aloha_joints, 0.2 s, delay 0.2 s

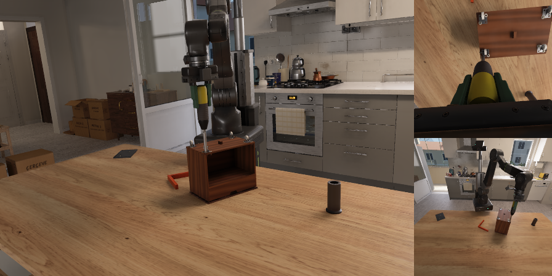R joints -23 31 72 0 77 -36, 561 145 351, 0 0 -100, -86 51 0, 37. Torso joints 495. Base. Camera 1569 683 503, -86 -45 -23, -45 89 -7
[-0.402, 0.546, 1.263, 0.000, 1.343, -0.630, 0.34, 0.495, 0.000, 0.000, 0.000]

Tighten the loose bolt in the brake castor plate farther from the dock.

[-0.402, 0.548, 1.266, 0.001, 1.339, -0.630, 0.25, 0.495, 0.000, 0.000, 0.000]
